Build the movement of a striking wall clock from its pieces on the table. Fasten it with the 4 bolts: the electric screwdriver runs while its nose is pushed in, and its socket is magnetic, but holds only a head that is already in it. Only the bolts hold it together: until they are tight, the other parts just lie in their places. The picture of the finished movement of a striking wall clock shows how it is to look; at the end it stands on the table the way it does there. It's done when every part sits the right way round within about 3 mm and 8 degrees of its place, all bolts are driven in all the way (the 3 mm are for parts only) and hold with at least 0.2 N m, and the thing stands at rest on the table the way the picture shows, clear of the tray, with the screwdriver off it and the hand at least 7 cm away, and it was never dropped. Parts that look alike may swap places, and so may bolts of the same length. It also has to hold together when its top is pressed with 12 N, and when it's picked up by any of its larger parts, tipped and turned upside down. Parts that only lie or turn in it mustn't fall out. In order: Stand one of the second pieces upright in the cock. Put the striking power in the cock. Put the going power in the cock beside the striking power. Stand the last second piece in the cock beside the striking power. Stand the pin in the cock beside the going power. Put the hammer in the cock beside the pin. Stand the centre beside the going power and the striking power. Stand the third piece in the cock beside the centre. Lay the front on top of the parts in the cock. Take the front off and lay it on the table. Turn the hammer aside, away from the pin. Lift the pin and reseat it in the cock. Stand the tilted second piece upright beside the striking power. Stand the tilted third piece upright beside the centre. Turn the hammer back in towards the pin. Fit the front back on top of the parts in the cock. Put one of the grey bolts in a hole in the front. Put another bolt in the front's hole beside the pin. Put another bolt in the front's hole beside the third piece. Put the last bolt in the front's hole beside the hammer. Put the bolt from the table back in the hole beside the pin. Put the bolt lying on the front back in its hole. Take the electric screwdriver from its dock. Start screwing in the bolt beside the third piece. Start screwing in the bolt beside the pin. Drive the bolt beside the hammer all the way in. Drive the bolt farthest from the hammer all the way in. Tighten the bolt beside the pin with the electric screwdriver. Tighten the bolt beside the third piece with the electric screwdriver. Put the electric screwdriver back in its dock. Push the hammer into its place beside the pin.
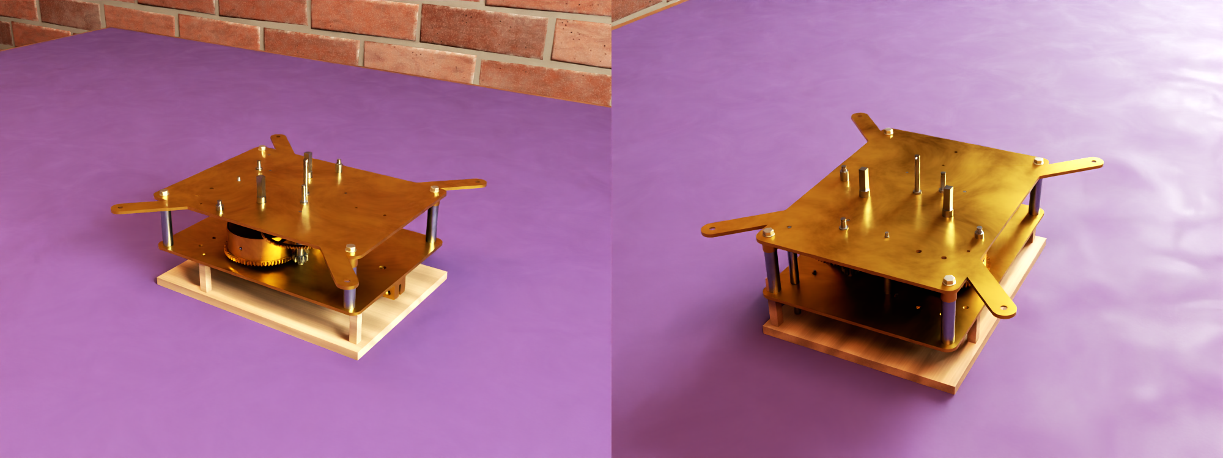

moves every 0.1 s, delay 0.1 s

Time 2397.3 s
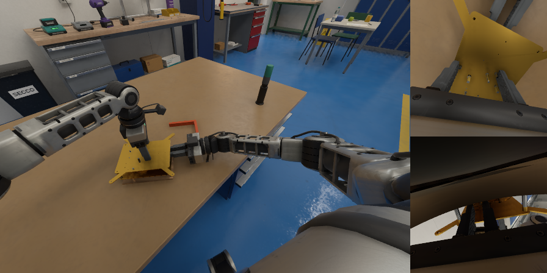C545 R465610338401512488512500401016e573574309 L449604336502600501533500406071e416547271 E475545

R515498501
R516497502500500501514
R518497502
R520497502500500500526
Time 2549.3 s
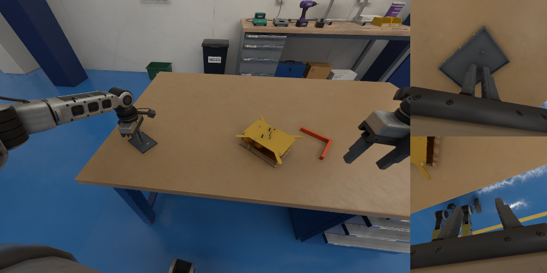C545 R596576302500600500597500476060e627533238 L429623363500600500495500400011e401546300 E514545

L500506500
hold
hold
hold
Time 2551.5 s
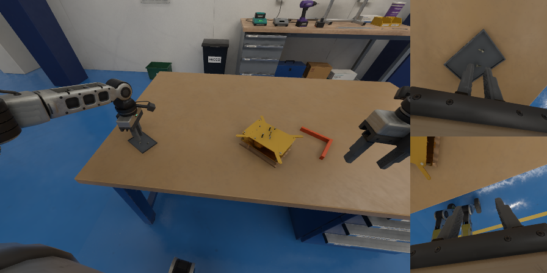C545 R596576302500600500597500476060e627532238 L430614363500600500496500400019e400541300 E514545

L501497500
hold
L500500500
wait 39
L500500500500501500500
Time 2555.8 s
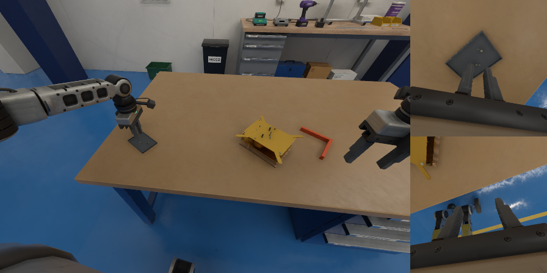C545 R596576302500600500597500476060e627532238 L431612363500600500496500400019e400541300 E514545

L500500500500506500500
L499501501499512500503
L499501500499516500500
L499501500499518500500
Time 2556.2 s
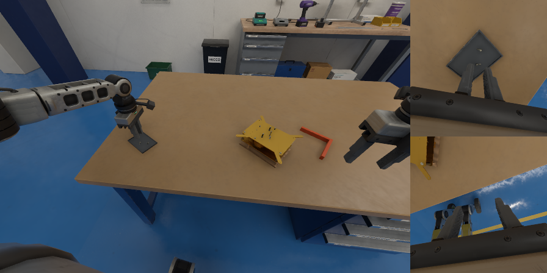C545 R596576302500600500597500476060e627532238 L431612363500600499484499401022e400541300 E514545

L499500500499518500495
L499500500499518500500
L499500500499518500500
L499500500499517500500
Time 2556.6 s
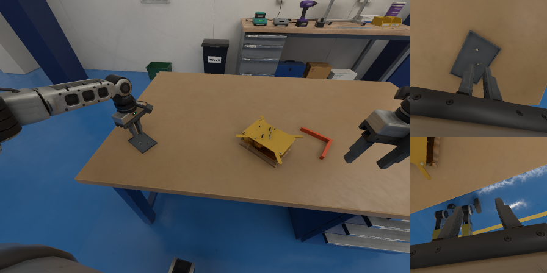C545 R596576302500600500597500476060e627532238 L430612363499600498457498410017e401541300 E514545

L499500500499517499500
L499500501499518499500
L499500501499518500503e502497502
Re500496499 L499501500499517500500
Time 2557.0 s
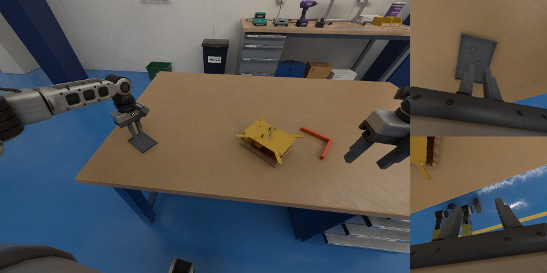C545 R596576302500600500597500476060e627532238 L430612363500600496435497424017e401541301 E514545

L499501500499517499494e501499501
Re500498500 L499502500499518499500
L499501500499518499500
L500499500500517499500
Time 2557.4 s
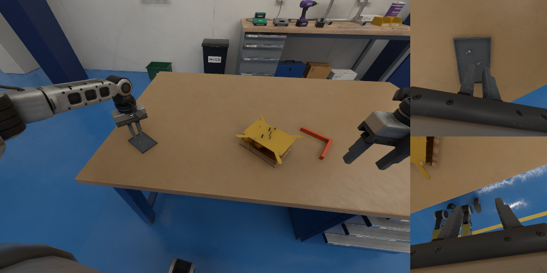C545 R596577302500600500597500476060e627534238 L429614363499600495417497445014e402541301 E514545

L499502499499517499500
L499500501499518499500
L499500501499518499503
L499500501499517499500
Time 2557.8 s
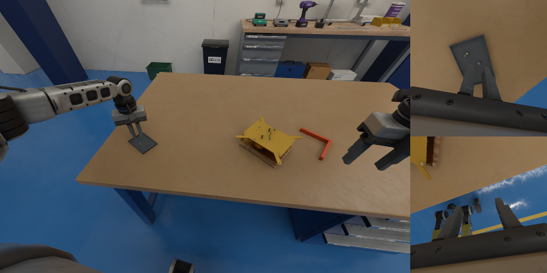C545 R596577302500600500597500476060e627533238 L429614363499600494405497469015e403541302 E514545

L499500501499517499495
L499500501499517499500
L498500500499516499500
L499500500499514499500
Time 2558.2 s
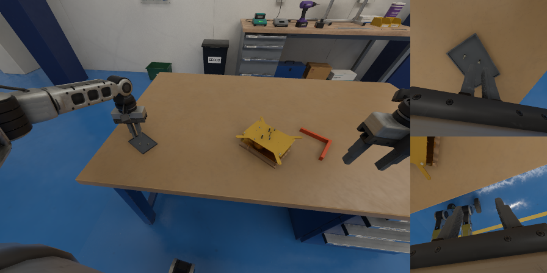C545 R596577302500600500597500476060e627533238 L429614363499600492400499494012e404542302 E514545

L499500500499508499500
L500500500
hold
hold
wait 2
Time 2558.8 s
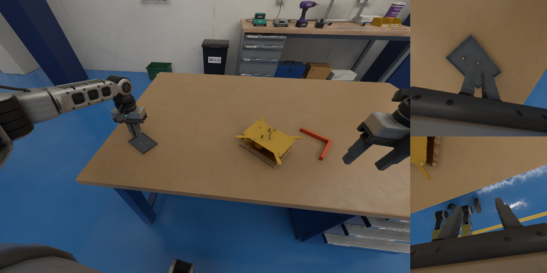C545 R596577302500600500597500476060e627533238 L428614363499600491400500504012e404542303 E514545

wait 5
L500503501
L500512502
L500521503500499500500
L500522503500498500500
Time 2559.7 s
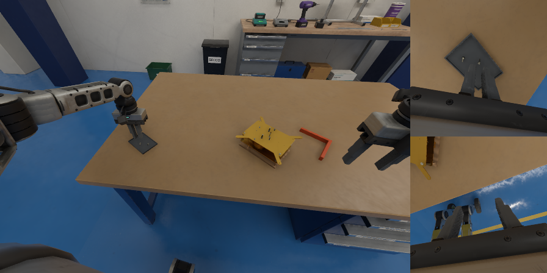C545 R596577302500600500597500476060e627533238 L428618364500600491400500504012e405543303 E514545

L500518503
L499513501
L500509500
hold
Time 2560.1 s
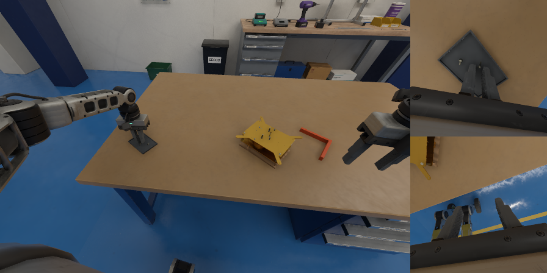C545 R596577302500600500597500476060e627533238 L428625365500600491400500503012e408547304 E514545

L500501500
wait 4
L499501500
L499503501
hold
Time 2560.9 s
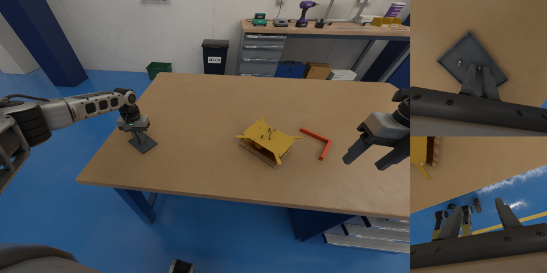C545 R596577302500600500597500476060e627533238 L428626365500600491400500503012e408548304 E514545

hold
L500501500500500500488
hold
hold
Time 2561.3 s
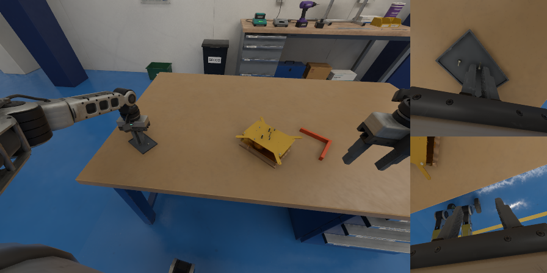C545 R596577302500600500597500476060e627533238 L428626365500600491400500503006e409548304 E514545

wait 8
L500498500
L501494500
L501487501
L500482500
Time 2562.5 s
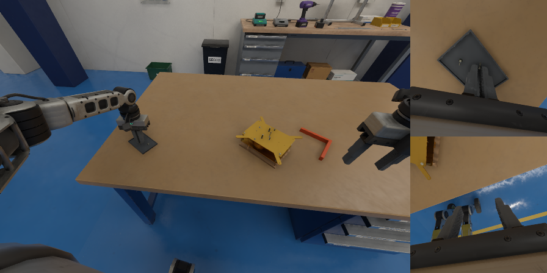C545 R596577302500600500597500476060e627533238 L428624365500600491400500503006e408547304 E514545

L500480500
L500479501
L500484501
L500493500
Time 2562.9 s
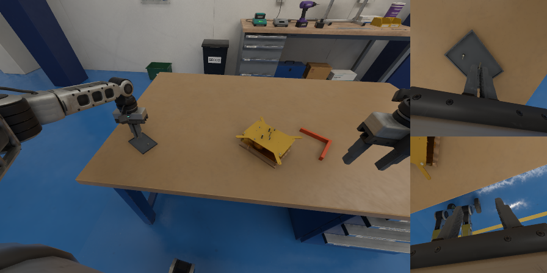C545 R596577302500600500597500476060e627533238 L428615365500600491400500503006e406544304 E514545

hold
hold
L500500500
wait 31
R500499500 L500499500
Re500505501
R500500500 L500500500
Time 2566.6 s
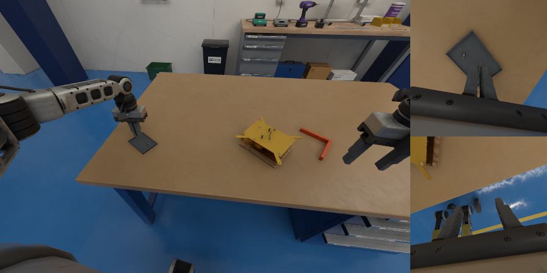C545 R596576302500600500597500476060e627533238 L428614365500600491400500503006e406543304 E514545

Re500508501
R500500500
hold
hold
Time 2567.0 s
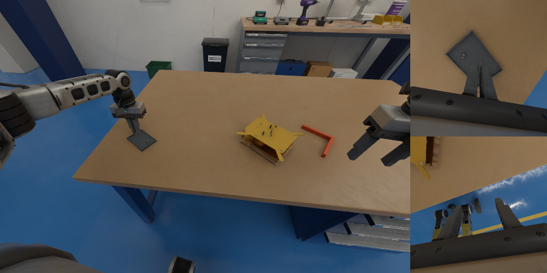C545 R596572302500600500597500476060e627531238 L428610365500600491400500503006e405541303 E514545

R500500500
hold
L500501500
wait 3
L500497500
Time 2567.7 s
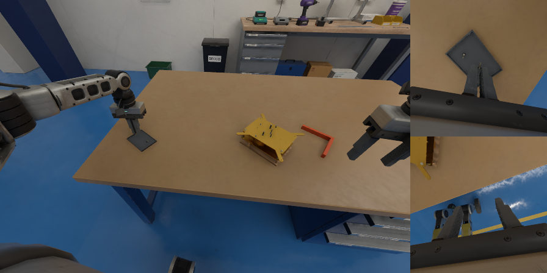C545 R596573302500600500597500476060e627531239 L428610365500600491400500503006e405541303 E514545

L500487500
L500479500
L500477500
L500481500
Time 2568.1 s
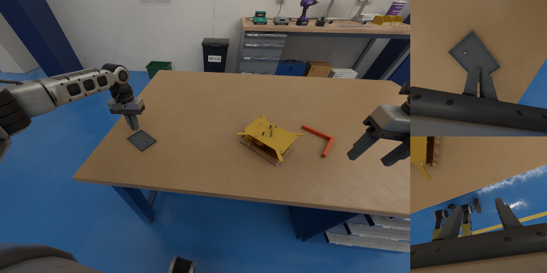C545 R596573302500600500597500476060e627531239 L428604365500600491400500503006e404540303 E514545

L500490500
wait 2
L500500500
hold
B500500499
R501500498 L502500502 B500500492
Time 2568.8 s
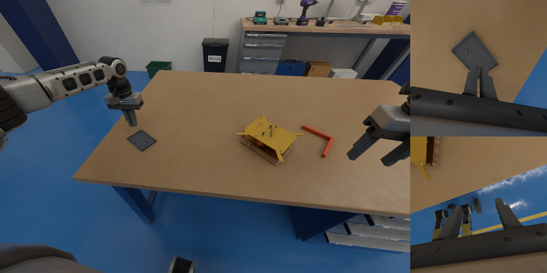C545 R596573302500600500597500476060e627531239 L428600365500600491400500503006e403538303 E514545

R505500494500502500500 L509500505500502500500 B500500481
R511500488500504500500 L519500508500504500500 B500500468
R514501483500505500500 L526500510501505501500 B500500456
R514501481500505500500 L528499511501505501500 B500500446
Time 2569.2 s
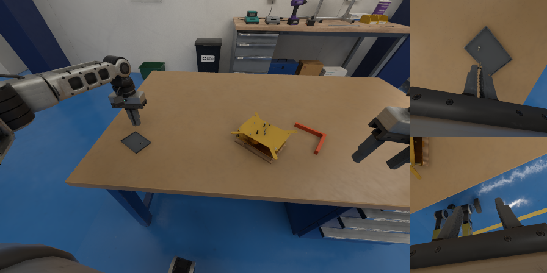C545 R598572300500600500596500473060e628531235 L432600367500600491400500505006e407538305 E514545

R513500482500505500500 L526499510500505500500 B500500438
R512500485500504500500 L523500508500504500500 B500500432
R509500487500503500500 L519500507500504500500 B500500427
R507500490500503500500 L514500505 B500500424
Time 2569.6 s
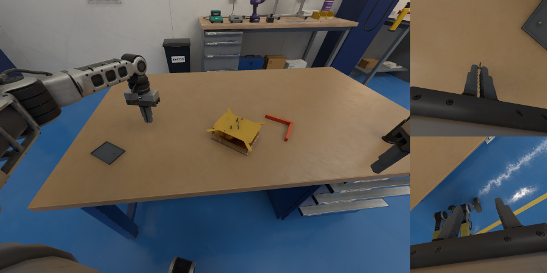C545 R604573292500600501594500467060e629531226 L443600371499600491401500512006e416539310 E514545

R505500493 L509500503501502500500 B500500425
L504500501501501500500 B500500428
R498499502 L498500500 B500500432
R496499505499499500500 L492500498500498500500 B500500438
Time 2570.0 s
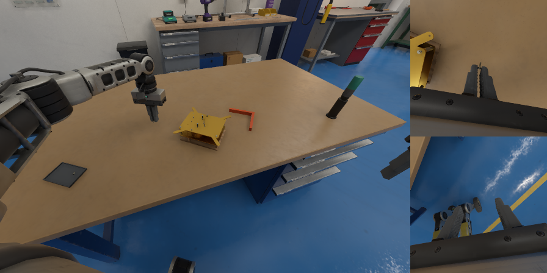C545 R606573289500600501593500464060e629530222 L448600373498600492401499516006e420539312 E514545

R494500509500498500500 L487500496500497500500 B500500447
R492500512500497500500 L482500494500497499500 B500500458
R489500515500496500500 L478500492500496499500e480496491 B500500470
R486500518500495500500 L474501490500495500500 B500500482
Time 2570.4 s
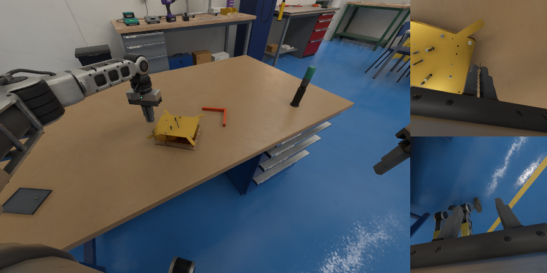C545 R603573293500600500594500467060e629531226 L443600371499600492401500512006e415539310 E514545

R485500519500494500500 L472500489500495500500
R486500517500495500500 L474500489500495500500
R489500513500496500500 L480500491500496500500
R494500507 L489500495
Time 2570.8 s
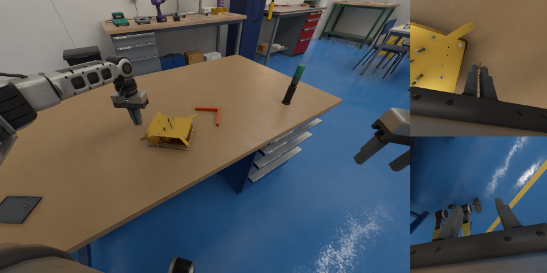C545 R597573300500600500597500474060e627532236 L431600367499600492400500505006e406538304 E514545

R498500503 L496500498499499500500
hold
hold
R500500501 L499500499
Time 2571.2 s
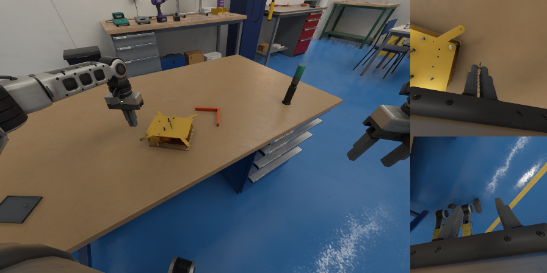C545 R596573302500600500597500476060e627532238 L428600365500600491400500503006e403538303 E514545

hold
L500500500
L500500500
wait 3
L502499501501499501500
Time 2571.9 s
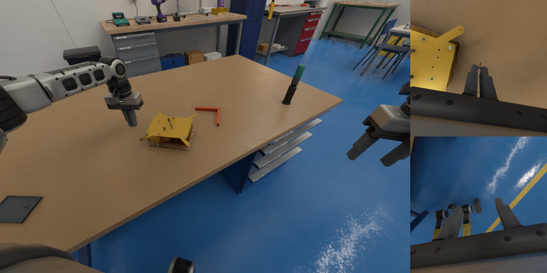C545 R596573303500600500597501476060e627532239 L428600365499600491400500503006e403538303 E514545

L509496504505496504500
L517493506510494508500
L521492507512493510500
L523491507513492509500
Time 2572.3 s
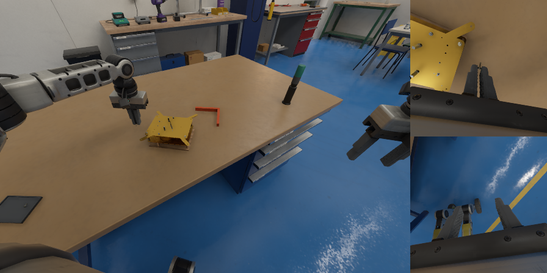C545 R596573303500600500597501476060e627532239 L433598367491600501400491496006e403537303 E514545

L524490507513491508500
L524490507514492508500
L523490508514492508500
L522491508514492508500
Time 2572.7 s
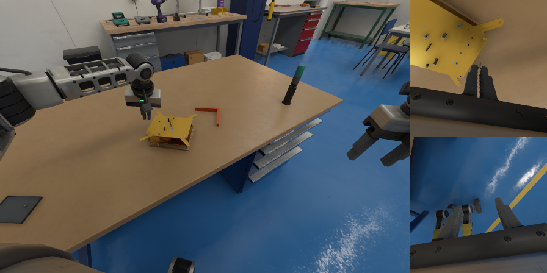C545 R596573303500600500597500476060e627532239 L443594370477595519404481480006e407536306 E514545

L521493508515492508500
L522495508515492507500
L523495507515492507500
L524496507515493507500
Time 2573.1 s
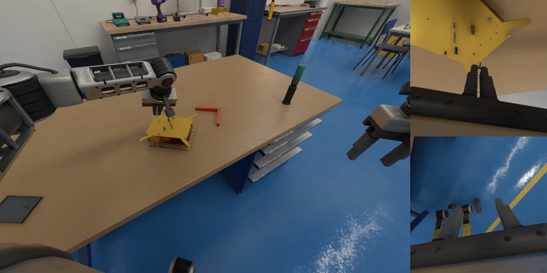C545 R596573303500600500597500476060e627532239 L453591374464586536410477464006e415536310 E514545

L523498507516494506500
L522500507516494506500e527503509
L523501507516494505500
L524501507517494505500
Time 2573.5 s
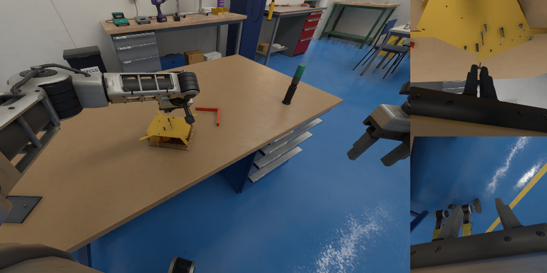C545 R596572302500600500597500476060e627532239 L463590377452571551416479450006e426537314 E514545

L525502506517495505500
L525503505517495505500
L524503505517496504500
L524504505517497504500
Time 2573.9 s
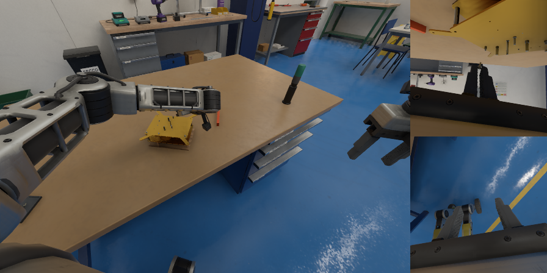C545 R596572303500600500597500476060e626532239 L474590380442553563422488439006e440541317 E514545

L523503505517497504500
L520505504516497503500
L512512502511498502500
L505518499
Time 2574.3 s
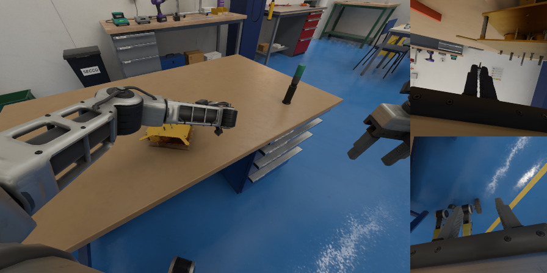C545 R596572303500600500597500476060e626532239 L483593381437533570425499433006e455547315 E514545

L501512499501501500500
hold
hold
L500500500
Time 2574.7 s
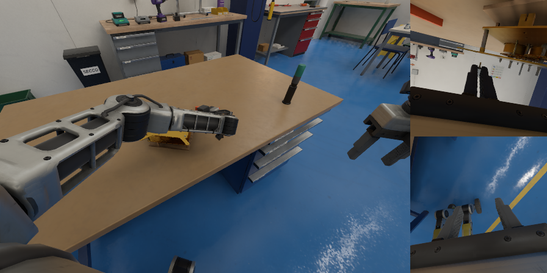C545 R596572303500600500597501476060e626532239 L484597381437531571425500434006e458551314 E514545

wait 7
L500502500
L500506501500499500500
L501509502
L501507501
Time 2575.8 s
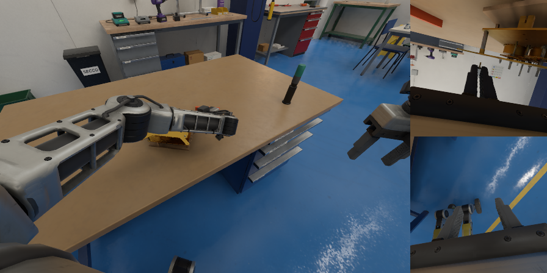C545 R596572303500600500597501476060e627532239 L484598381437531571426500433006e459551313 E514545

L500504500
L500502500
hold
hold
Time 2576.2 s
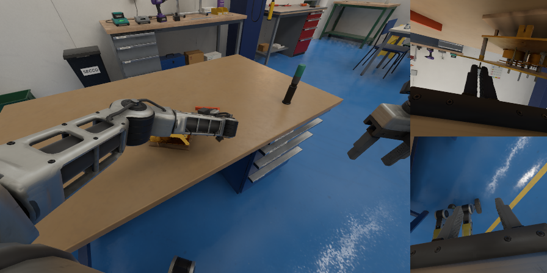C545 R596572303500600500597501476060e627532239 L484600382437531571426500433006e460553313 E514545

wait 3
L499501501
L499502501
L499502501
L500502501
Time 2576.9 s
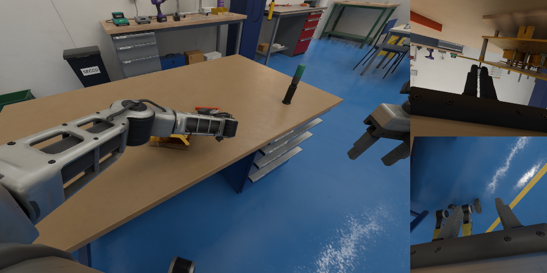C545 R596572303500600500597501476060e627532239 L484600382437531571426500433006e460553313 E514545

hold
hold
hold
hold
